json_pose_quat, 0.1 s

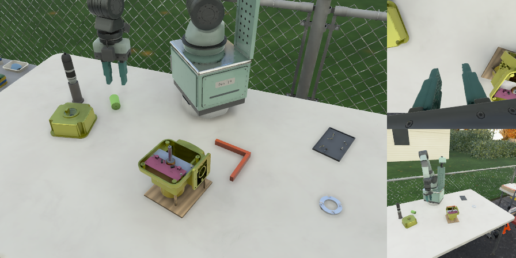R 358 96 264, 4 7 -100, -85 52 0, 35. Camera 514 995 810, -32 -69 -65, -91 42 0
{"arm": {"position": [0.358, 0.096, 0.264], "rotation": [0.037, -0.489, 0.871, 0.022], "gripper": 0.035}}

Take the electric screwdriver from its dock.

{"arm": {"position": [0.377, 0.042, 0.265], "rotation": [0.032, -0.419, 0.907, 0.014], "gripper": 0.040}}
